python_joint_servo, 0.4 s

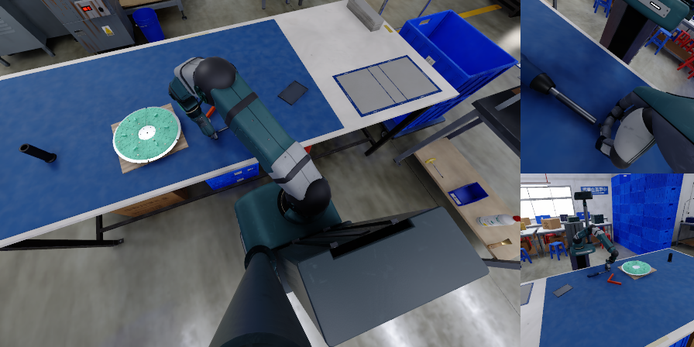R joints -27 56 76 75 -155, 524 207 1, 22 -17 -96, -97 -12 -20, 0, tips 19 41 106, 19 53 108, 6 45 62. Torso joints 550. Base. Camera -7 155 715, 34 -12 -93, -33 -95 0
arm.servo_j([-0.475, 0.981, 1.322, 1.310, -2.707])
arm.gripper.move(0.000)
arm.move_thumb(0.019, 0.041, 0.106)
arm.move_index(0.019, 0.053, 0.108)
arm.move_middle(0.006, 0.045, 0.062)
torso.move(0.550)
base.move(0.000, 0.000, 0.000)

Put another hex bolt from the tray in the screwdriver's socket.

arm.servo_j([-0.470, 1.107, 1.118, 1.558, -2.735])
arm.move_thumb(0.020, 0.049, 0.100)
arm.move_index(0.020, 0.049, 0.106)
arm.move_middle(0.007, 0.044, 0.063)
